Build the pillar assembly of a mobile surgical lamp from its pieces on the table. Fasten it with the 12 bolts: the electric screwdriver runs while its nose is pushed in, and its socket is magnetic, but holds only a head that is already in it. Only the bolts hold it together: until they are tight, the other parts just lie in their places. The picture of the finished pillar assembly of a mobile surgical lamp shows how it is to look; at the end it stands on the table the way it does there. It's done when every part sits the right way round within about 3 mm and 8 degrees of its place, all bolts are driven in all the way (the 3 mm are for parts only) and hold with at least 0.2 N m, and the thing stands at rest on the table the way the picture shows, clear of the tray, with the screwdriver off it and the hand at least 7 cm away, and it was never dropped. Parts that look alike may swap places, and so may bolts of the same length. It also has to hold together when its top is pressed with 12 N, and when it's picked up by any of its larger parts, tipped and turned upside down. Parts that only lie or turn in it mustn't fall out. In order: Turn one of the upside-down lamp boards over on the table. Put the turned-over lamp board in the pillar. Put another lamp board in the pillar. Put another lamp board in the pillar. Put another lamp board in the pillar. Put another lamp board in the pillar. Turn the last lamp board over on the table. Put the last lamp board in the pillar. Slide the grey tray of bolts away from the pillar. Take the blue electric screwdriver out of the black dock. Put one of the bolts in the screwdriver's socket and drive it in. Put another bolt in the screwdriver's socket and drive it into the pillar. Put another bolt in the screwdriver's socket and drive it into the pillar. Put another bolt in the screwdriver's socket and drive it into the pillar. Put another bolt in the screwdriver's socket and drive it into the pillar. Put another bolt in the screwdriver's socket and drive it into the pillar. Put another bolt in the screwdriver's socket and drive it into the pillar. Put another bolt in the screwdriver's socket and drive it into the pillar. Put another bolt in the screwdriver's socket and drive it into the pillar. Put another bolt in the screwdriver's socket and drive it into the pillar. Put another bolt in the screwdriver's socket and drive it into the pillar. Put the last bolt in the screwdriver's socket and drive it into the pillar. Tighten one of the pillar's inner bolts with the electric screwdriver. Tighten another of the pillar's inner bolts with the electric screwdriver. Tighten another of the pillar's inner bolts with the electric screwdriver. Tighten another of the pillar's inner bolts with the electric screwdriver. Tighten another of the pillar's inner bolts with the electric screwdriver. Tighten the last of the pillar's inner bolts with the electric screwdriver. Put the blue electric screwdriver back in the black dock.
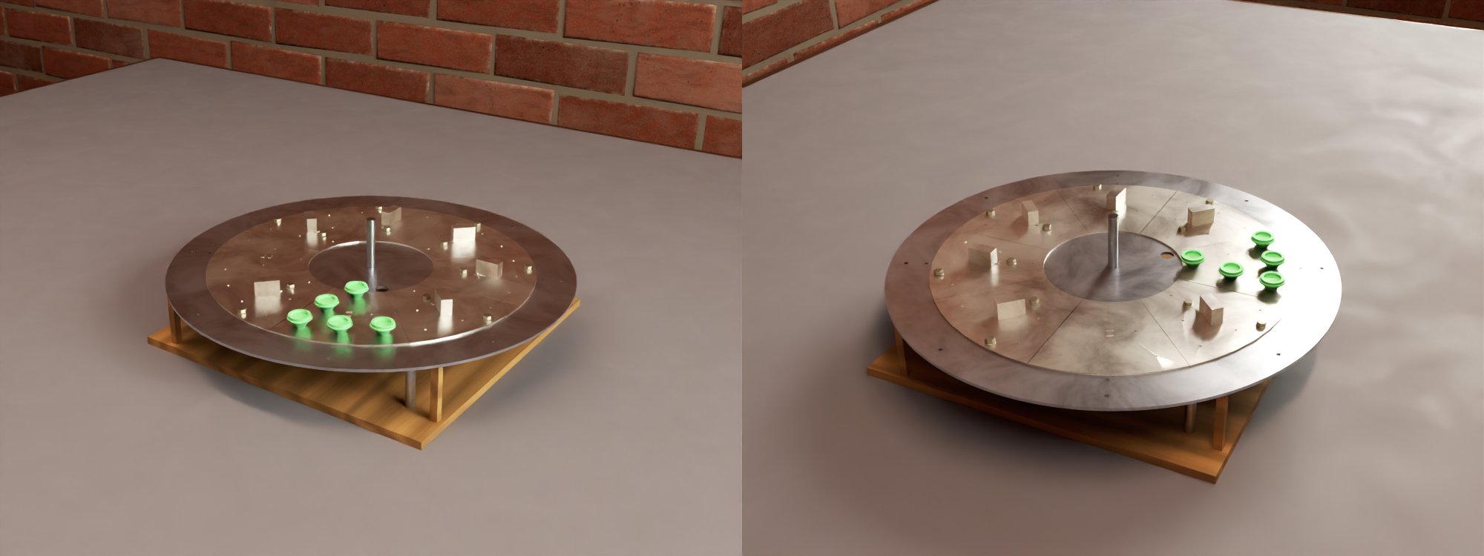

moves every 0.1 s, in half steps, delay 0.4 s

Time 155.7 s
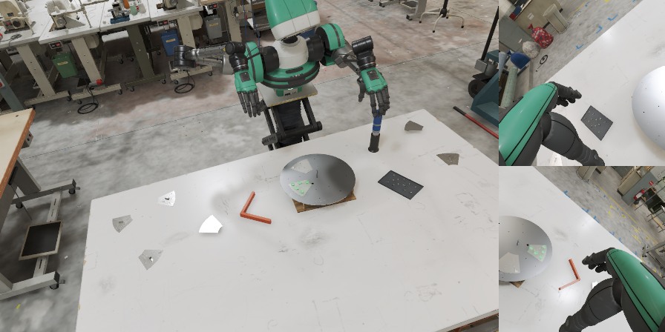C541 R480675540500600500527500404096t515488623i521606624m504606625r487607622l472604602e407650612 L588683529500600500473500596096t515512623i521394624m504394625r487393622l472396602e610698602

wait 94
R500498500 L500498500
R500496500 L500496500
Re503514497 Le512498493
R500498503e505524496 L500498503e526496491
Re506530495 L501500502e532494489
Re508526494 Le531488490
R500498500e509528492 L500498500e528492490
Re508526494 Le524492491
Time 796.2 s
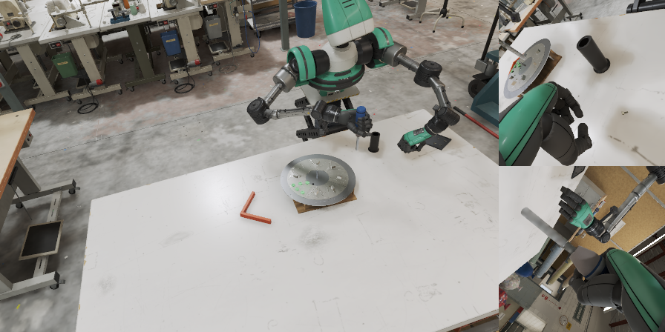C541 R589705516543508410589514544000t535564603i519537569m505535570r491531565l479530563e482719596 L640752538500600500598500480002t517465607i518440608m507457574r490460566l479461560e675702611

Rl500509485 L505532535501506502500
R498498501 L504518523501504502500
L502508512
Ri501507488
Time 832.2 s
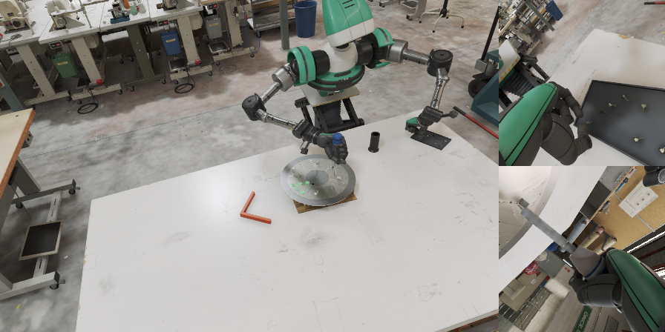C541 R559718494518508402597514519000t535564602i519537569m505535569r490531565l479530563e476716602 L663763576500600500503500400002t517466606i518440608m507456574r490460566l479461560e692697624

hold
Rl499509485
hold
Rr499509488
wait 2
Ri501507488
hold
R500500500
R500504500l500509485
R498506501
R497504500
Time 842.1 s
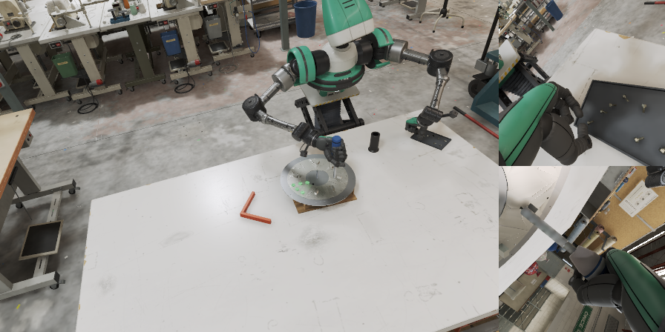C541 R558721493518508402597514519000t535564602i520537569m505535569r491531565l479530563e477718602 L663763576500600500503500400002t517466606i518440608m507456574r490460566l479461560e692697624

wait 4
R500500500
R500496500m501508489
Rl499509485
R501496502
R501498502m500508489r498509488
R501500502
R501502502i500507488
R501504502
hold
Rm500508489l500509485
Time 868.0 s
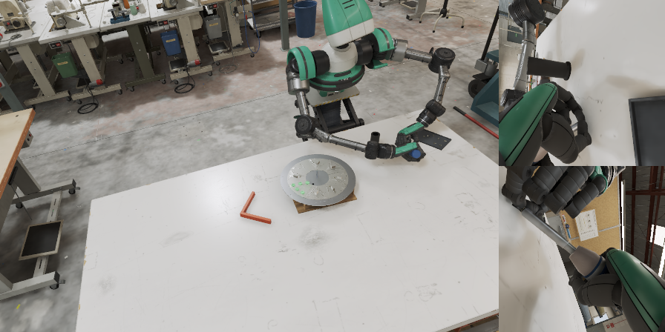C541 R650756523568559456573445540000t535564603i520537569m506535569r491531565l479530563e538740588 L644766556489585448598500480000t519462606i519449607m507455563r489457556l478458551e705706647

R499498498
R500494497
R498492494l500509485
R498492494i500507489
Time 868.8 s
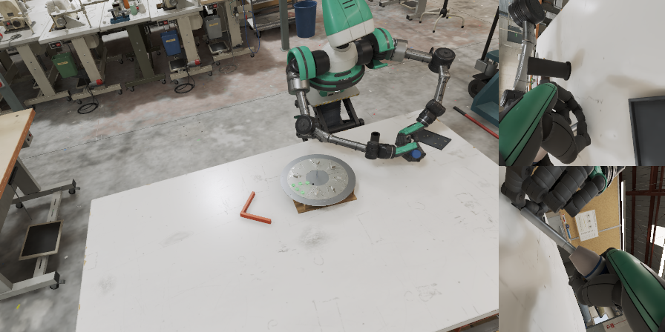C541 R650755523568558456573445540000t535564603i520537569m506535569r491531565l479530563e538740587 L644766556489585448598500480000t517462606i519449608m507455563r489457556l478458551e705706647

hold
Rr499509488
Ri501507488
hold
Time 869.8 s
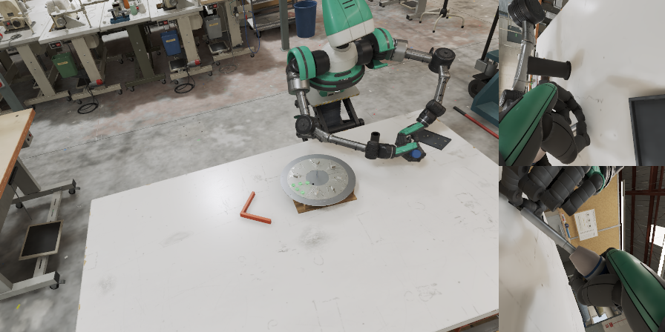C541 R650755522568558455573445540000t535564603i520537569m506535569r491531565l479530563e538740587 L644766556489585448598500480000t517461606i519448607m507455563r489457556l478458551e705706647

Rm499508489r500509488 Lt500502500i500498500
Rl499509485 Lt500503500i499497501
Ri502507489 Lt500504500i499495501
R498498501m500508489 Li499494501
Lt500501500i499494502
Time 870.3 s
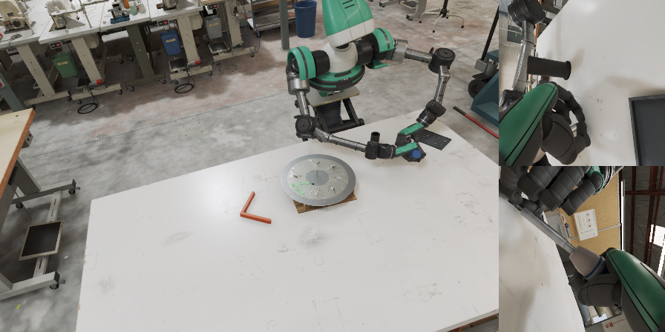C541 R650755522568558455573445540000t535564603i520537569m505535569r491531565l479530563e538740587 L644766556489585448598500480000t517463606i520448606m507455563r489457556l478458551e705706647

Li499495502
Rr499509488
Rl500509485 Li499496502
Ri501507489 Lt500499500
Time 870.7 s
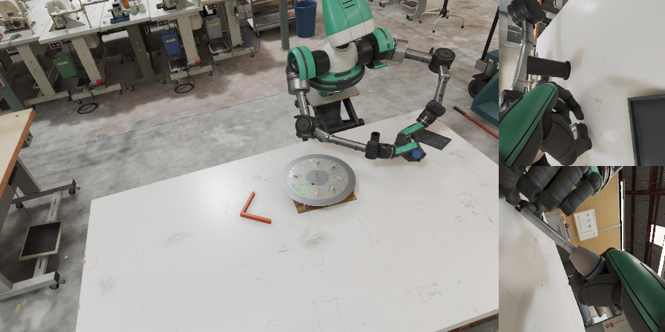C541 R650755522568558455573445539000t535564603i520537569m505535569r491531565l479530563e538739587 L644766556489585448598500480001t517466606i519444606m507455563r489457556l478458551e705706647

R497490490 Li499497502
R491476471498500501500 Li500497503
R474458462494502502500e487474477
R451446466489506506500
R429440468486508509500 L500494500502502499500i499498503
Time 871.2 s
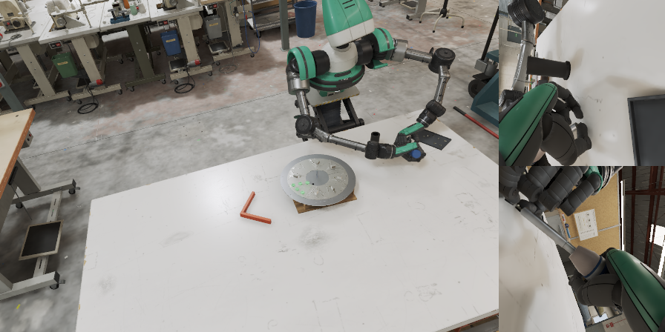C541 R650754521568558455573445539000t535564603i520537569m505535569r491531565l479530563e538739587 L644766556489585448598500480001t517465606i519442606m507455563r489457556l478458551e705706647

R420438470485508507500m500508489 L504480502503506497500e501486494
R416438471484508508500i500507489r498509488 L514476501505516496500
R413442476481508511500e422470494 L525482505511530494500i500499499m500501504r500502503l501502502
R408450486477510513500 L534490506514540491500t501500501i500500498m500500506r500502506l501502506
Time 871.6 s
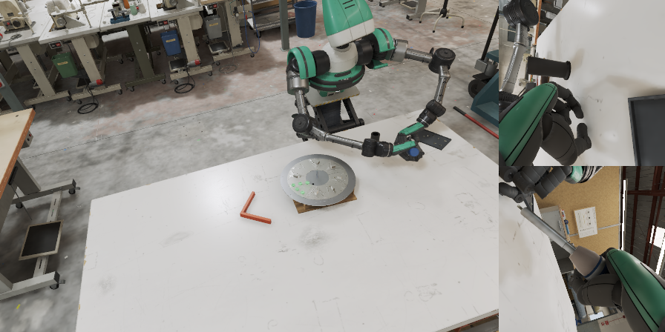C541 R640744513564557449577450541000t535564603i520537569m505535569r491531565l479530563e530734583 L644766556489585449598500480002t517465606i519442608m507455563r489457556l478458551e705706647

R402460495473514515500 L536496506518546490500m500500506r500501504l500500504
R400464502470514514500l499509485 L539498507518550488500m499500506r500500502l500500502
R401466506469514516500r499509488e406468531 L541496505517552486500t500501500m499500502r500500502l500500502e465488438
R403466508469516516500 L542496507517550483500m500500502
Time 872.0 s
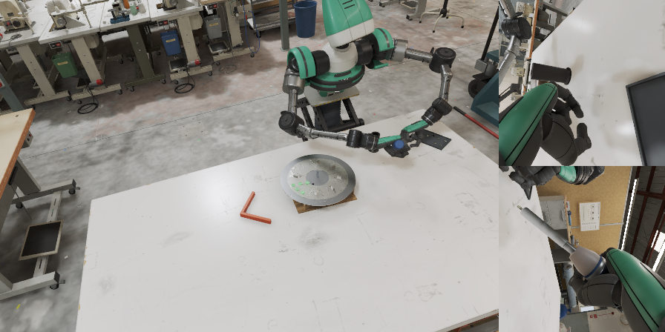C541 R621732508556553436583463542000t535564603i520537569m505535569r490531565l479530563e514729582 L649762557484589457592498461002t517465606i518440609m507456567r490459559l479460554e704704642

R401468506469516516500i501507489 L540498508516550482500m500500502r500500502
R401470506470516517500 L540500511516550482500m500501503r500500502l500500502
R400466505467516517500l500509485 L542500510513550481500m500500502
R399466503467516517500 L542500510512550480500m500500501r500500502e465484461
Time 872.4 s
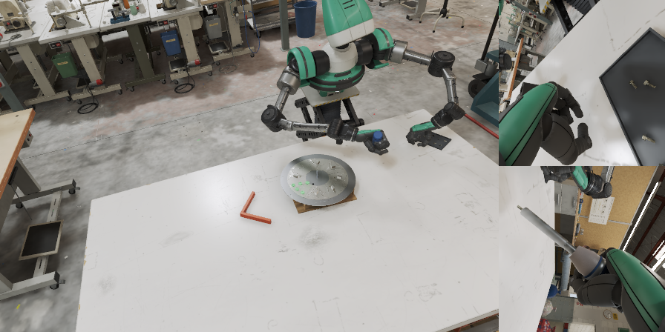C541 R599724508543541419590481539000t535564603i520537569m505536569r491531565l479530563e494723588 L657762559480595476571497430003t517466606i518440608m506456571r490459562l478460557e697702631

R399468500469516516500 L539498509511550478500
R404476497473514515500 L535498508509546480500l501501501
R410490494479512512500r500509488 L529500507506540482500
R431508492486508509500i502507489 L524502506504532486500
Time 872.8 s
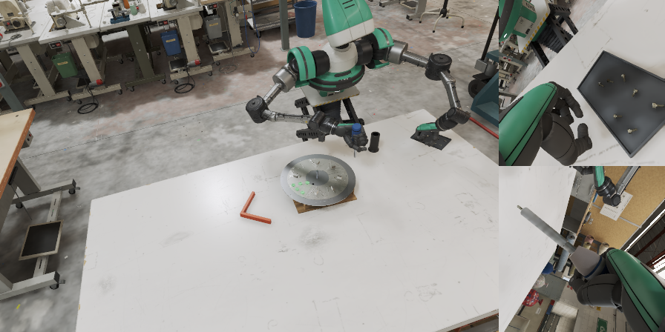C541 R580718508530526408595499531000t535564603i520537569m505536569r491531565l479530563e481717596 L665763561485598490545498411003t517466606i518440608m506457574r490459564l478460559e691701623

R461524493493504504500 L518502506504524489500r500500501
R482524497497502503500 L513500503502514493500
L506500501502506496500
hold
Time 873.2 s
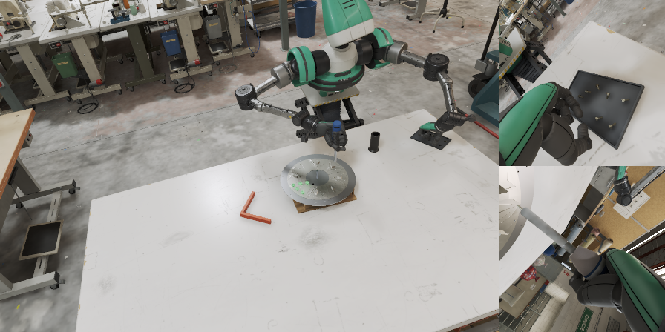C541 R560714508520510402597513521000t535564603i520537569m505536569r491532565l479530563e469705608 L673763563496600498514499401003t517466606i518440608m506457574r490459565l479461560e686698618

Ri501507489r499509488
R500498500
R500498500502500499500
hold
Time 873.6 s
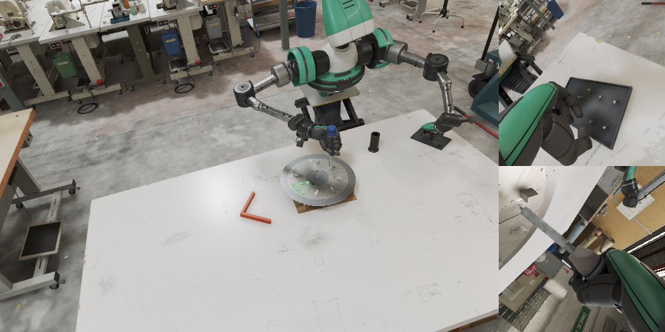C541 R556718507519507402597515520000t535564603i520537569m505536569r491532565l479530563e467702610 L675763564500600501505501400003t517466606i518440608m506457574r490459566l479461560e685698617

hold
hold
hold
hold
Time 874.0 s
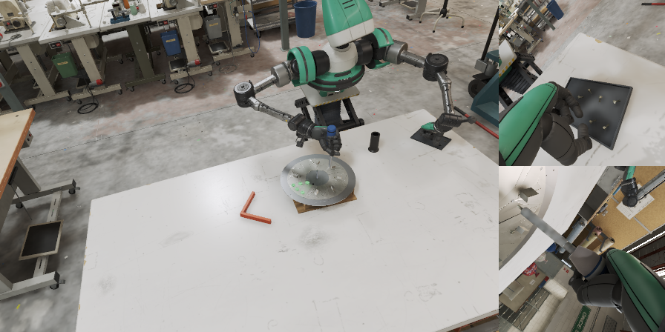C541 R556718507519507402597514519000t535564603i520537569m505536569r491532565l479530563e467702610 L675763564500600501505501400003t517466606i518440608m506457574r490459566l479461560e685698617

Rr498509488
Ri500507489
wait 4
Rr499509488
hold
Ri501507489
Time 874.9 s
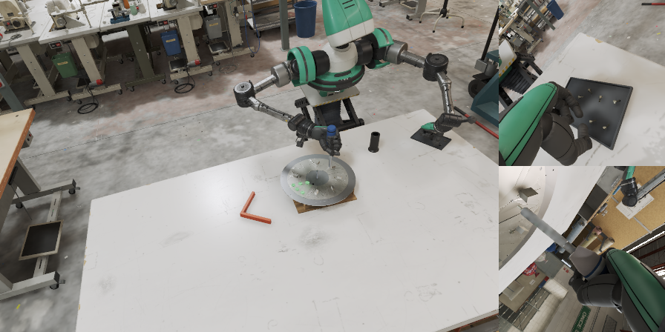C541 R556718507519507402597514519000t535564603i520537569m505536569r490531565l479530563e467702610 L675763564500600501505501400003t517466606i518440608m506457574r490459566l479461560e685698617

R501502502
R500506500
R500508500
R501506502m501508489
R500504503
hold
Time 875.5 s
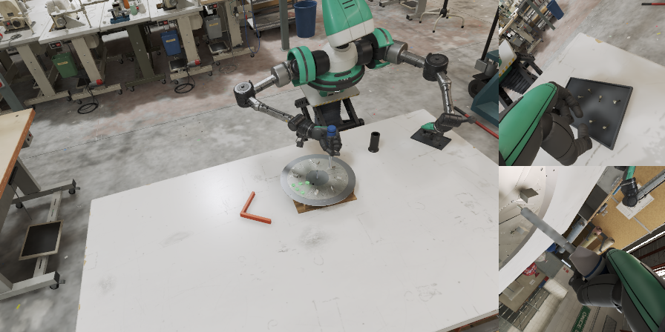C541 R556719507519507402597514519000t535564603i520537569m505536569r491531565l479530563e467703610 L675763564500600501505501400003t517466606i518440608m506457574r490459566l479461560e685698617

R498500501r500509488
hold
R502498499i502507489m500508489
hold
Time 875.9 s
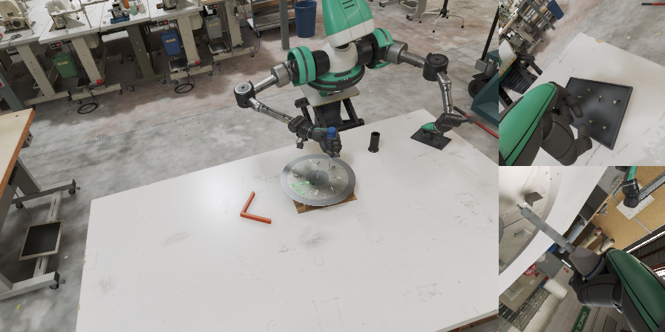C541 R556720507519507402597514519000t535564603i520537569m506536569r491531565l479530563e467703610 L675763564500600501505501400003t517466606i518440608m506457574r490459566l479461560e685698617

R501498502
R500498503m499508489r499509488
R500500503
Ri501507489
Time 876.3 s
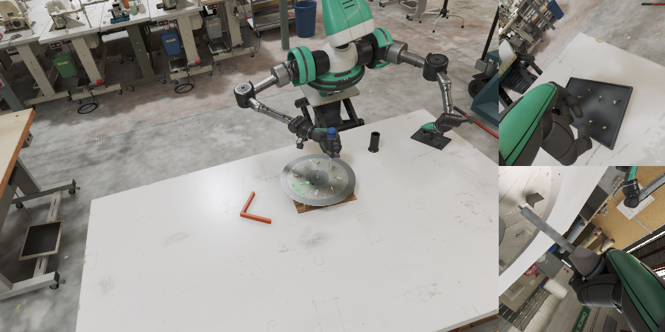C541 R556720507519507402597514520000t535564603i520537569m506536569r491532565l479530563e467703610 L675763564500600501505501400003t517466606i518440608m506457574r490459566l479461560e685698617

R498500501
hold
hold
Rr498509488
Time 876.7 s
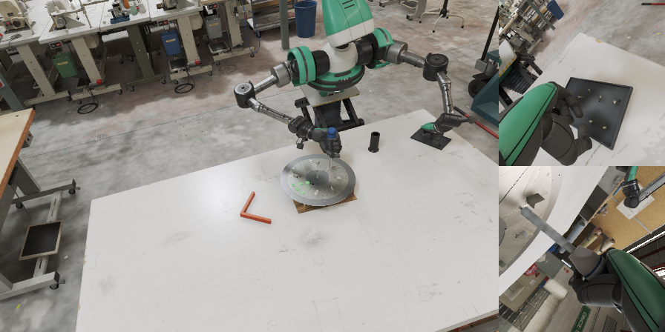C541 R556721507519507402597514520000t535564603i520537569m505536569r491532565l479530563e467703610 L675763564500600501505501400003t517466606i518440608m506457574r490459566l479461560e685698617

R501498502
Ri500507489
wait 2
R498496501l499509485
R498498501r499509488
Rm500508489
R500500500
R499500498
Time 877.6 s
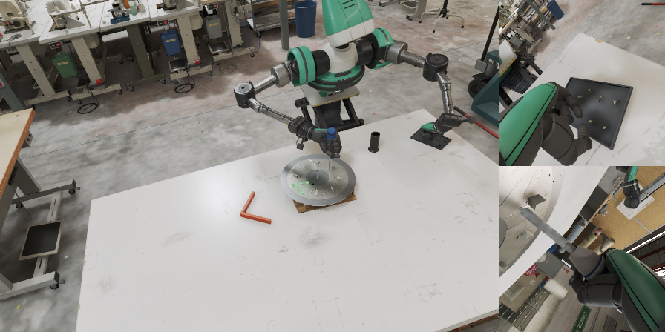C541 R556721507519507402597514520000t535564603i520537569m505536569r491531565l479530563e467703610 L675763564500600501505501400003t517466606i518440608m506457574r490459566l479461560e685698617

Ri501507489
R500502500l500509485
hold
Rr500509488
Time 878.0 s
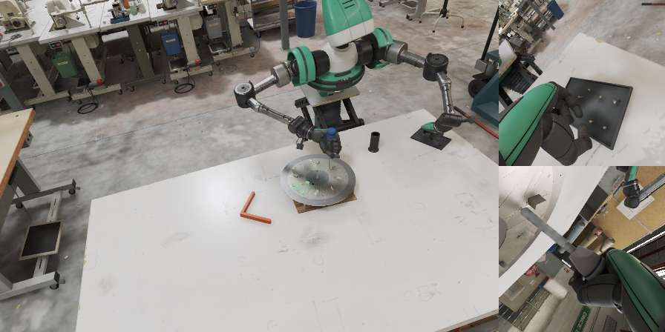C541 R556721507519507402597514519000t535564603i520537569m505536569r491531565l479530563e467703610 L675763564500600501505501400003t517466606i518440608m506457574r490459566l479461560e685698617

hold
Rm501508489
hold
R498500501i502507488
R498498501
R498496501
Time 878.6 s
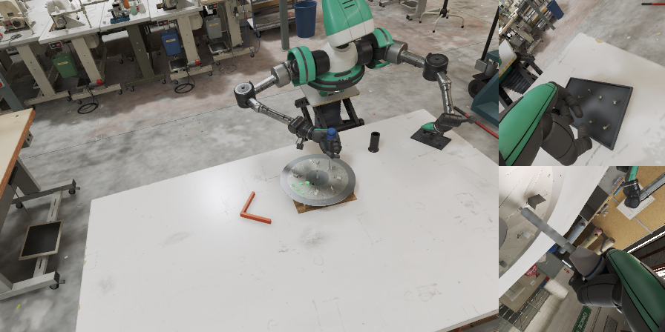C541 R556721506519508402597514520000t535564603i520537569m506536569r491532565l479530563e467703610 L675763564500600501505501400003t517466606i518440608m506457574r490459566l479461560e685698617

R498496504m500508489
Rr499509488
Ri501507489
Rm499508489
R500498503
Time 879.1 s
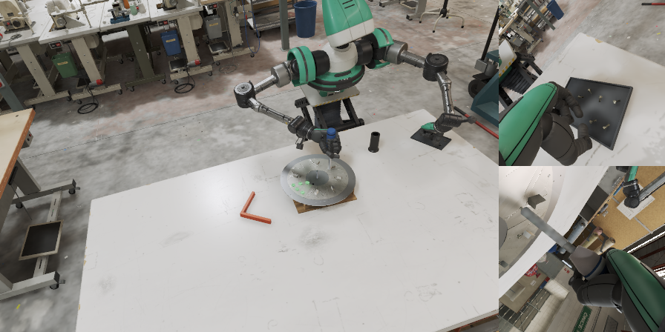C541 R556721507519508402597514520000t535564603i520537569m506536569r491532565l479530563e467703610 L675763564500600501505501400003t517466606i518440608m506457574r490459566l479461560e685698617

R500500500
R500502500r498509488
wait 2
Ri501507489
hold
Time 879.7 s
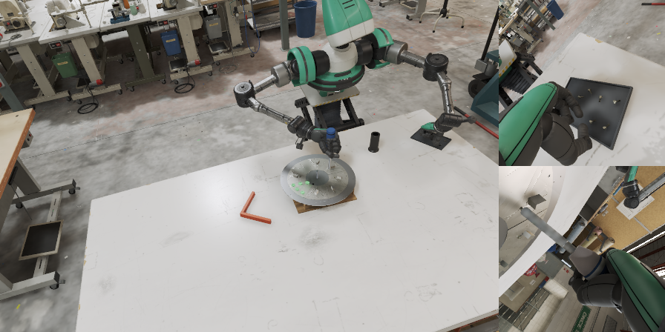C541 R556721507519507402597514520000t535564603i520537569m505536569r491532565l479530563e467703610 L675763564500600501505501400003t517466606i518440608m506457574r490459566l479461560e685698617

hold
Rm500508489
Rr499509488
hold
hold
R501498502
R502496499i500507488
R503496497r500509489
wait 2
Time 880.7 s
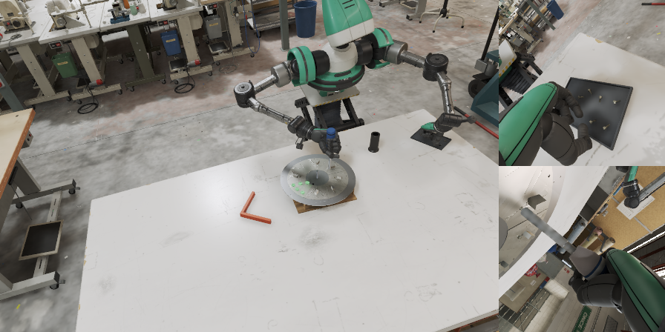C541 R556721507519508402597514520000t535564603i520537569m505536569r491531565l479530563e467703610 L675763564500600501505501400003t517466606i518440608m506457574r490459566l479461560e685698617

R500498500
R500500500r499509488
Ri501507489
R500502500m501508489
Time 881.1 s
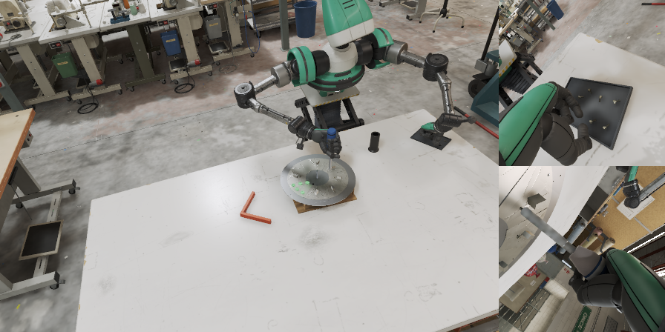C541 R556721506519508402597514520000t535564603i520537569m505536569r491532565l479530563e467703610 L675763564500600501505501400003t517466606i518440608m506457574r490459566l479461560e685698617

hold
hold
Rm500508489
hold
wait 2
